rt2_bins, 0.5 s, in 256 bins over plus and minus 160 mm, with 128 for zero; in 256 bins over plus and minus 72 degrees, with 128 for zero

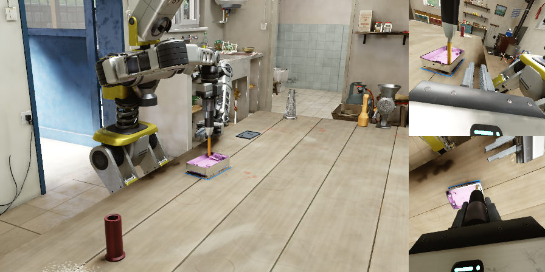R 313 16 202, 0 1 -100, 15 99 1, 36. L 232 91 86, 0 -100 -6, -100 0 -1, 14. Base. Camera 967 -1302 553, -44 85 -29, 89 46 1

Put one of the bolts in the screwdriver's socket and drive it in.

0 129 127 134 128 128 128 194 128 128 128 128 128 128 222 128 128 128
